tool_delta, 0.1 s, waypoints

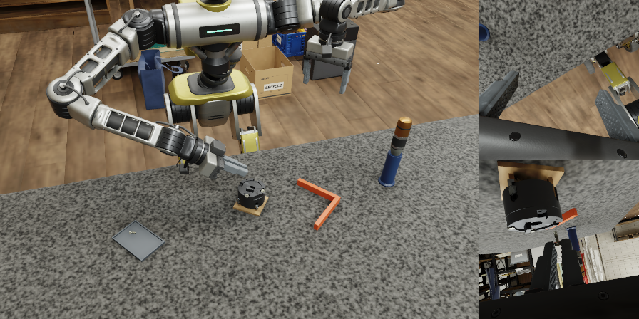R 12 738 844, 85 52 9, -10 0 99, 8. L 238 573 1019, 0 100 0, -86 0 51, 96. Base. Camera 842, 0 64 77, 100 -1 0

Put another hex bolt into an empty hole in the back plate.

R504501503499499500492 L500500501500500499500 B500500500
